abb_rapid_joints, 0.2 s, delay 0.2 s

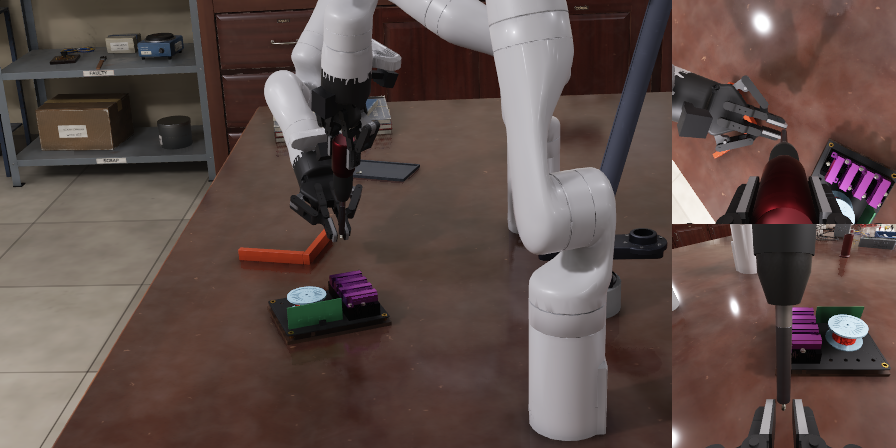R joints -39 66 -47 106 -12 49 125, 395 -155 840, -33 79 -52, 92 38 0, 13. L joints 67 21 24 99 -20 47 -80, 366 -82 999, 12 -28 -95, -70 66 -28, 37. Camera 175 1571 1524, 12 -92 -36, -99 -10 -7
T_ROB_R: MoveAbsJ [-38.6,66.1,-47.1,106.4,-11.5,48.8,124.7], vmax, fine, tool0;
T_ROB_R: g_MoveTo 13.0;
T_ROB_L: MoveAbsJ [67.4,20.8,23.6,98.7,-20.0,47.0,-79.8], vmax, fine, tool0;
T_ROB_L: g_MoveTo 37.2;

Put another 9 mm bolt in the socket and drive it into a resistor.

T_ROB_R: MoveAbsJ [-39.4,65.0,-46.6,105.7,-11.6,50.7,123.5], vmax, fine, tool0;
T_ROB_L: MoveAbsJ [67.7,19.6,24.1,98.3,-18.8,48.7,-80.5], vmax, fine, tool0;
T_ROB_L: g_MoveTo 0.0;
